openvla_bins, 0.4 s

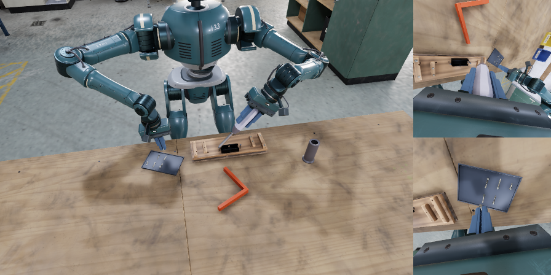R -175 35 1046, 17 69 70, -97 22 2, 2. L 128 -54 907, -58 64 51, -80 -33 -50, 29. Base. Camera 819, -2 -71 -70

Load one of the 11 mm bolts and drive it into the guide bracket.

173 122 105 107 86 33 1 128 128 128 128 128 128 1 128 128 128
